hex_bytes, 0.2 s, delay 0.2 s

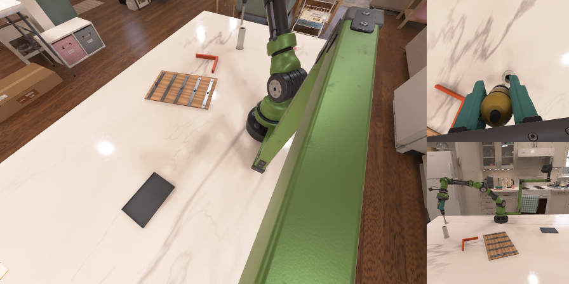R 149 246 979, -16 93 33, 92 2 38, 33. Camera 530, 0 87 50, 100 0 0

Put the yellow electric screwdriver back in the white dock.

80981C80B7E5800822C2D
